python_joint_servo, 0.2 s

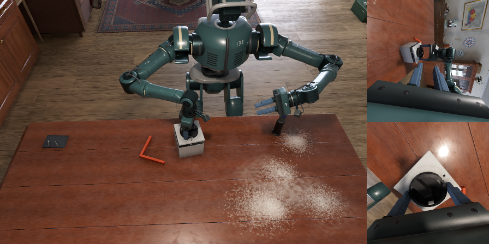R joints 76 50 -78 115 -97 95 -6, 407 -197 133, -1 0 -100, 94 -35 0, 89. L joints 78 60 -73 106 -38 52 12, 446 96 300, 1 -94 -35, -29 -34 90, 27. Torso joints 347. Base. Camera 1185 -261 1121, -64 3 -77, 6 100 -1
right.servo_j([1.334, 0.879, -1.357, 2.012, -1.685, 1.666, -0.098])
right.gripper.move(0.089)
left.servo_j([1.365, 1.045, -1.279, 1.854, -0.662, 0.906, 0.208])
left.gripper.move(0.027)
torso.move(0.347)
base.move(0.000, 0.000, 0.000)

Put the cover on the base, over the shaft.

right.servo_j([1.325, 0.882, -1.362, 2.011, -1.696, 1.656, -0.102])
right.gripper.move(0.079)
